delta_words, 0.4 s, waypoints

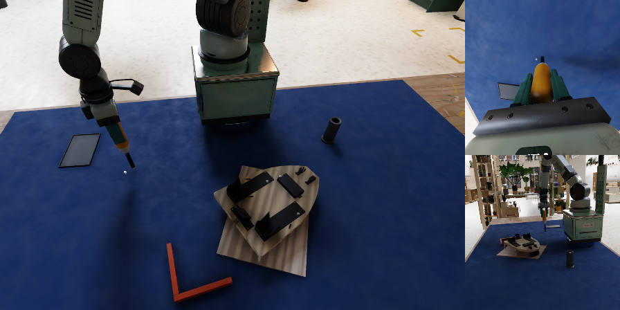R -305 473 483, 0 100 1, 44 1 -90, 35. Camera 633, 1 75 66, 100 -2 0

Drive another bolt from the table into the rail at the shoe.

R down 1 close 34
